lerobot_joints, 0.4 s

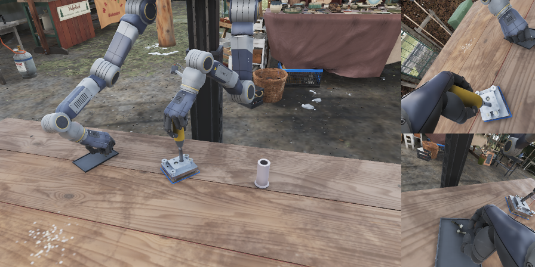R joints 20 52 -34 26 46 -109 -128, 462 -269 23, -20 -15 -97, -62 79 0, 4, tips 17 33 106, 18 61 108, 6 43 74, -10 40 66, -21 39 60. L joints 4 22 -25 105 12 -90 -5, 471 59 169, -3 5 -100, -87 50 5, 28, tips 16 -24 124, 24 -67 125, 7 -66 125, -11 -43 56, -22 -42 51. Torso joints 620. Base. Camera 1216 359 662, -81 -24 -54, -26 96 -4
{"right_j1.pos": 20.2, "right_j2.pos": 52.2, "right_j3.pos": -34.3, "right_j4.pos": 25.8, "right_j5.pos": 46.0, "right_j6.pos": -109.4, "right_j7.pos": -128.0, "right_grip.pos": 4, "right_thumb_x.pos": 17.5, "right_thumb_y.pos": 33.1, "right_thumb_z.pos": 106.0, "right_index_x.pos": 18.3, "right_index_y.pos": 61.0, "right_index_z.pos": 107.7, "right_middle_x.pos": 6.4, "right_middle_y.pos": 43.2, "right_middle_z.pos": 74.3, "right_ring_x.pos": -10.2, "right_ring_y.pos": 40.0, "right_ring_z.pos": 66.0, "right_little_x.pos": -21.2, "right_little_y.pos": 38.7, "right_little_z.pos": 59.7, "left_j1.pos": 3.6, "left_j2.pos": 21.6, "left_j3.pos": -24.7, "left_j4.pos": 105.4, "left_j5.pos": 12.0, "left_j6.pos": -90.5, "left_j7.pos": -4.5, "left_grip.pos": 29, "left_thumb_x.pos": 16.5, "left_thumb_y.pos": -24.1, "left_thumb_z.pos": 124.5, "left_index_x.pos": 23.7, "left_index_y.pos": -67.0, "left_index_z.pos": 124.8, "left_middle_x.pos": 6.6, "left_middle_y.pos": -66.4, "left_middle_z.pos": 124.7, "left_ring_x.pos": -10.6, "left_ring_y.pos": -42.6, "left_ring_z.pos": 55.9, "left_little_x.pos": -21.7, "left_little_y.pos": -41.6, "left_little_z.pos": 50.6, "t1.pos": 620.5, "forward.pos": 0.0, "left.pos": 0.0, "turn_left.pos": 0.0}

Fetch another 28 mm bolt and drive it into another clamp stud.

{"right_j1.pos": 19.8, "right_j2.pos": 51.4, "right_j3.pos": -34.7, "right_j4.pos": 23.0, "right_j5.pos": 45.3, "right_j6.pos": -106.4, "right_j7.pos": -129.7, "right_grip.pos": 4, "right_thumb_x.pos": 17.5, "right_thumb_y.pos": 32.9, "right_thumb_z.pos": 106.0, "right_index_x.pos": 18.2, "right_index_y.pos": 61.0, "right_index_z.pos": 107.7, "right_middle_x.pos": 6.4, "right_middle_y.pos": 43.3, "right_middle_z.pos": 74.2, "right_ring_x.pos": -10.2, "right_ring_y.pos": 39.9, "right_ring_z.pos": 65.9, "right_little_x.pos": -20.8, "right_little_y.pos": 38.7, "right_little_z.pos": 59.7, "left_j1.pos": 3.7, "left_j2.pos": 21.2, "left_j3.pos": -24.8, "left_j4.pos": 105.0, "left_j5.pos": 11.9, "left_j6.pos": -89.9, "left_j7.pos": -4.7, "left_grip.pos": 13, "left_thumb_x.pos": 19.1, "left_thumb_y.pos": -55.1, "left_thumb_z.pos": 113.4, "left_index_x.pos": 22.1, "left_index_y.pos": -52.1, "left_index_z.pos": 120.5, "left_middle_x.pos": 5.6, "left_middle_y.pos": -56.4, "left_middle_z.pos": 121.7, "left_ring_x.pos": -10.7, "left_ring_y.pos": -42.8, "left_ring_z.pos": 55.6, "left_little_x.pos": -20.9, "left_little_y.pos": -40.7, "left_little_z.pos": 51.3, "t1.pos": 620.2, "forward.pos": 0.0, "left.pos": 0.0, "turn_left.pos": 0.0}
